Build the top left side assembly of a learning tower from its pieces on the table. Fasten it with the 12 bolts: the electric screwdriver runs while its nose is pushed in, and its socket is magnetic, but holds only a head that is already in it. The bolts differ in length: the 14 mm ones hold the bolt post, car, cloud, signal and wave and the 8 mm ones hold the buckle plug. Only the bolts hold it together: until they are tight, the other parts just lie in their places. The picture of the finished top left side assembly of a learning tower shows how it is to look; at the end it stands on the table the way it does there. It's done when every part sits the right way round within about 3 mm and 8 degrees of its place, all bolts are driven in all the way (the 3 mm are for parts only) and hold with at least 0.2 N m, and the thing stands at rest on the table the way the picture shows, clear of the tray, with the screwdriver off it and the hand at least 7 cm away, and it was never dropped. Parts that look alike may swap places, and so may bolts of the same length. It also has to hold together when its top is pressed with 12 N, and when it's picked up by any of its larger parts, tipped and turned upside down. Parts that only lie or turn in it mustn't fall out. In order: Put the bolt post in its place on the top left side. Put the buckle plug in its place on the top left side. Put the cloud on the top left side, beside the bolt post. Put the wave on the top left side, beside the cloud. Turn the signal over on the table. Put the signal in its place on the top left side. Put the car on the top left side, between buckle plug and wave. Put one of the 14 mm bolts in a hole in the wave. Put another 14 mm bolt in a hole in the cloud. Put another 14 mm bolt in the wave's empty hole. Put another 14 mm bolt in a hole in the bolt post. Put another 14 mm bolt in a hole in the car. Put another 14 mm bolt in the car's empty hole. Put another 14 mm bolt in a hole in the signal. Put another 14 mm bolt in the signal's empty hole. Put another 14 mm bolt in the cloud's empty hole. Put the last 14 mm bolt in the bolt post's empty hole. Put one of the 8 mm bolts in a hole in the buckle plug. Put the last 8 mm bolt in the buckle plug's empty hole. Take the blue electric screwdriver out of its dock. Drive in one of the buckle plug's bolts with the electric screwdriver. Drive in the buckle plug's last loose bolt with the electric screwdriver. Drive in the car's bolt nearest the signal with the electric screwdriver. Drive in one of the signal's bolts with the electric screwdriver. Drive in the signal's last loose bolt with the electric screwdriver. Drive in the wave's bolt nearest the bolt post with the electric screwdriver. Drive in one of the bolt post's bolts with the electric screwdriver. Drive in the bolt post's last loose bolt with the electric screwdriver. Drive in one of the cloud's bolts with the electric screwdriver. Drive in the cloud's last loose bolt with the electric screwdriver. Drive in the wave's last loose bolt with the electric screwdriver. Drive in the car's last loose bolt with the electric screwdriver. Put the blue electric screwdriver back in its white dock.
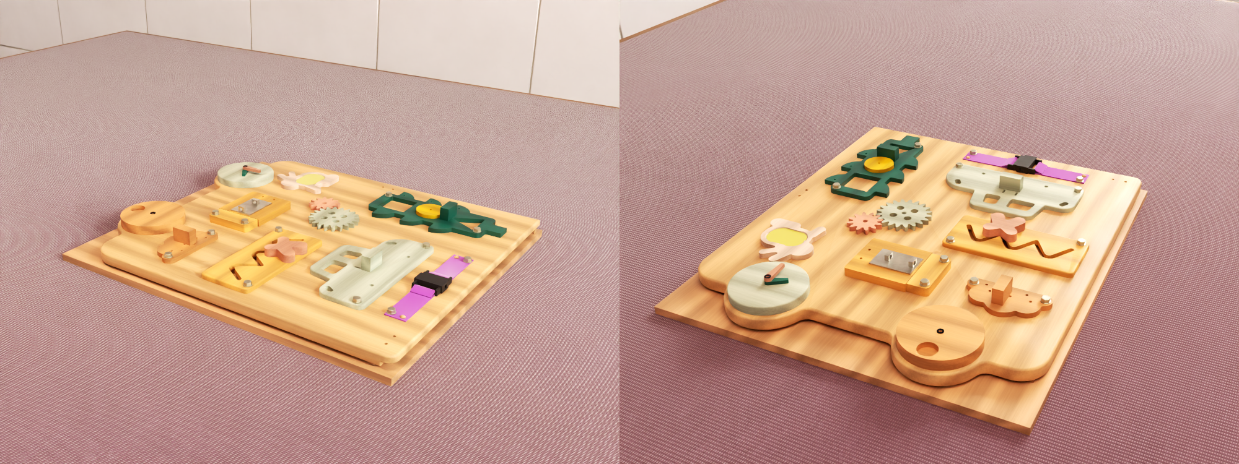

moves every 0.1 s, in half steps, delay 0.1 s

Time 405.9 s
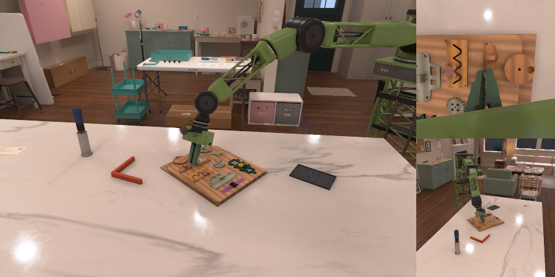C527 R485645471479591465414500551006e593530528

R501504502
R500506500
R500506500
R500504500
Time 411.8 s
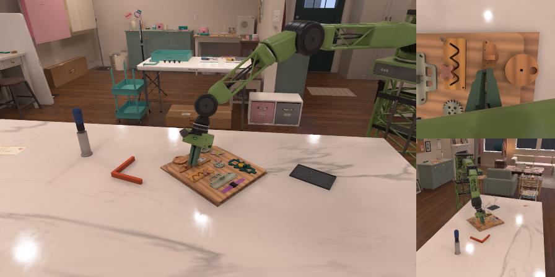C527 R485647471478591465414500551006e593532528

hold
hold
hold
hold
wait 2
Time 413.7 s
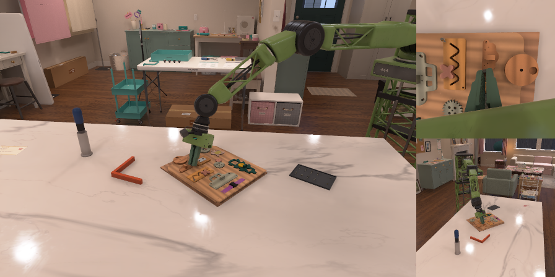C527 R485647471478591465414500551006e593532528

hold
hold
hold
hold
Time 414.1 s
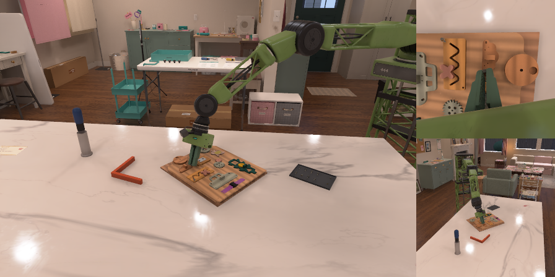C527 R485647471478591465414500551006e593532528

hold
hold
hold
hold
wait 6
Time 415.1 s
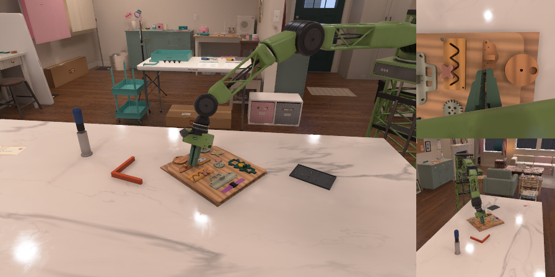C527 R485647471478591465414500551006e593532528

hold
hold
hold
hold
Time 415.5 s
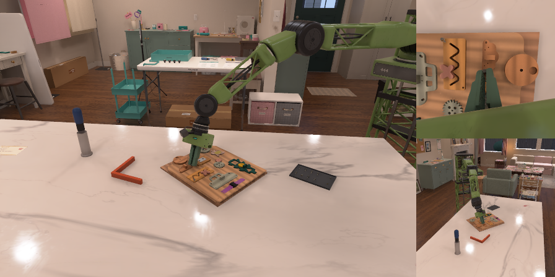C527 R485647471478591465414500551006e593532528

hold
hold
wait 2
R500504500
R500500500
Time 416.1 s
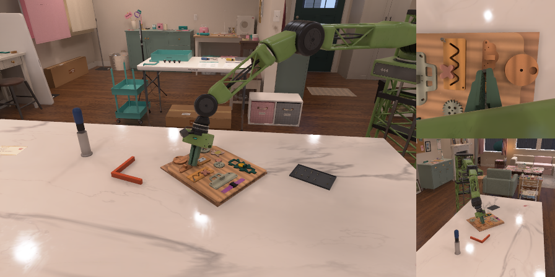C527 R485647471478591465414500551006e593532528

hold
R500498500500500500515
R500498500500500500504
hold
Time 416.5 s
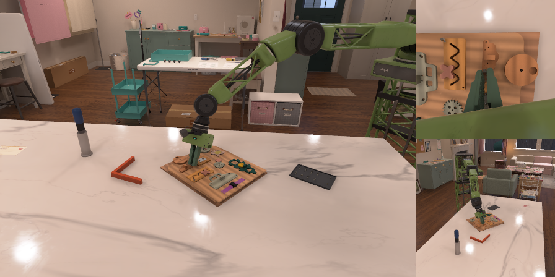C527 R485647471479591465414500551011e593532528

R500494500
R502486499
R508470497501498497500
R517458496503498493500
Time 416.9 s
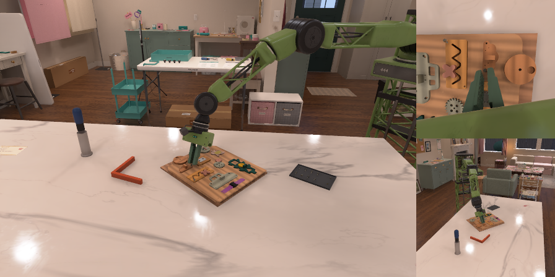C527 R486644471480591465414500551010e593529528

R533460495504500488500
R557474491508498480504
R579488488513498472500
R599498486518498466500
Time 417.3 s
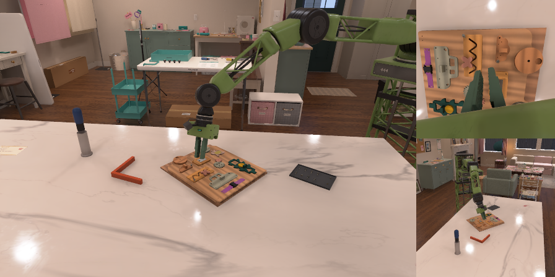C527 R498637469493595470414509550014e596520525

R605504487523496466497
R604504486524496464500
R606504489529498464500
R609502490533498466500
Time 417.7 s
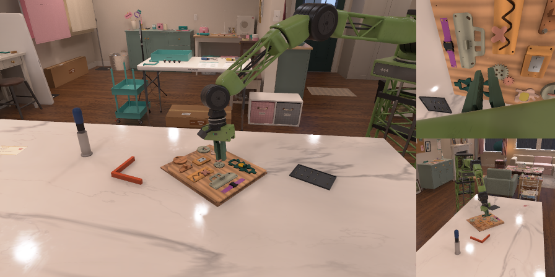C527 R520638466518598487417522552011e600518516

R610500488535498469500
R611498486536498471500
R609500487540498473500
R610500488541498475500
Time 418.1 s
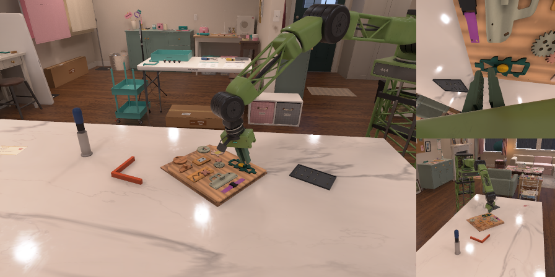C527 R544638463538592513422524557011e606519504

R610498488545496477500
R605500487547496480500
R605504485548496482500
R606502486550494485500
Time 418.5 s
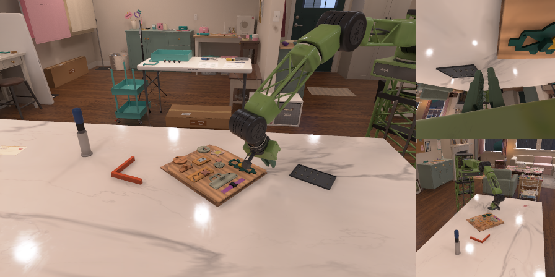C527 R567638460549576542423516562011e614525489

R595506484547494488500
R581516484542494491500
R557520491530496494500
R534514494519498497500
